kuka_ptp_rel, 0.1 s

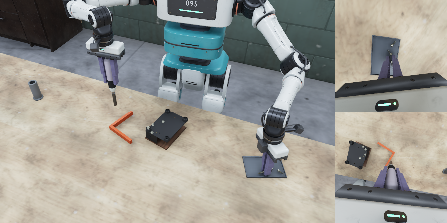R joints 90 47 -76 99 -88 104 54, 469 -233 236, -1 0 -100, -3 -100 0, 30. L joints 53 42 -51 65 -125 89 136, 555 406 17, 4 10 -99, 85 52 8, 8. Torso joints 357. Base. Camera 1271 244 918, -70 -22 -68, -29 96 -1

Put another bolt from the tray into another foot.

R: GRIP(0.4)
L: PTP_REL {A1 0.23, A2 0.31, A3 0.12, A4 0.44, A5 0.18, A6 0.49, A7 0.04}
L: GRIP(3.8)
